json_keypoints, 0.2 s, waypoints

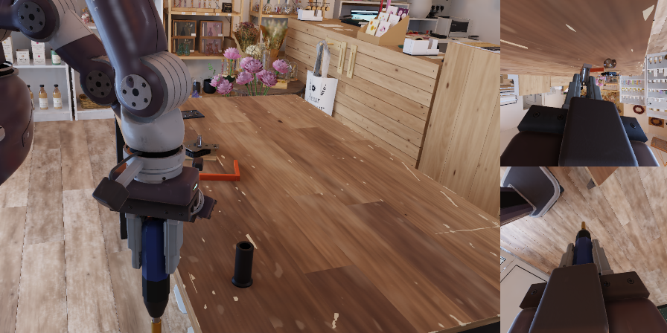R 300 -404 1071, 0 0 -100, 86 -50 0, 33. L 520 115 837, 46 70 -55, -75 63 17, 16. Base. Camera 205 -903 1426, 36 84 -40, 93 -36 7
{"right": {"points": [299.4, -404.3, 1191.4, 276.9, -390.7, 1071.4, 322.3, -417.1, 1071.4]}, "left": {"points": [465.0, 31.2, 903.2, 506.5, 126.3, 840.3, 533.7, 103.5, 834.1]}, "base": [0.0, 0.0, 0.000]}

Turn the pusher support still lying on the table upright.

{"right": {"points": [299.1, -403.8, 1192.6, 281.2, -393.1, 1072.5, 317.9, -414.5, 1072.7]}, "left": {"points": [470.7, 30.3, 895.7, 512.2, 119.4, 826.2, 529.1, 108.7, 825.4]}, "base": [0.1, 0.0, 0.000]}
